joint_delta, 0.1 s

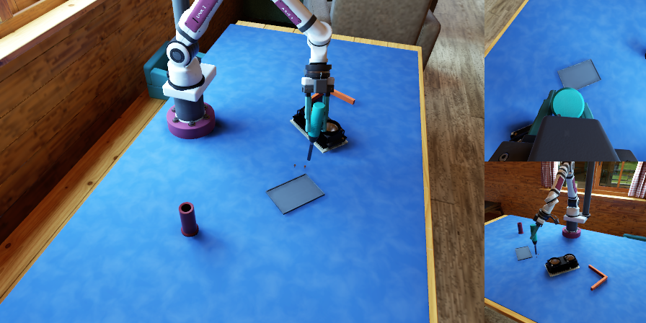R joints -2 28 102 -54 55 83, 443 -96 175, 17 -46 -87, -93 -36 0, 33. Camera 486 -901 814, -22 67 -71, 95 31 0

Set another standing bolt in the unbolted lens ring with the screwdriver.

R503506512487495531467
